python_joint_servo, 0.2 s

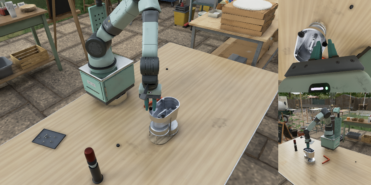R joints -31 42 -53 120 -130 -44 4, 405 -97 197, 0 0 -100, -84 -54 0, 23. Camera 862 -647 848, -54 57 -62, 75 66 -5
arm.servo_j([-0.550, 0.733, -0.920, 2.090, -2.267, -0.764, 0.066])
arm.gripper.move(0.023)

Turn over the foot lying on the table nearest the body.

arm.servo_j([-0.569, 0.724, -0.947, 2.084, -2.291, -0.770, 0.086])
arm.gripper.move(0.036)
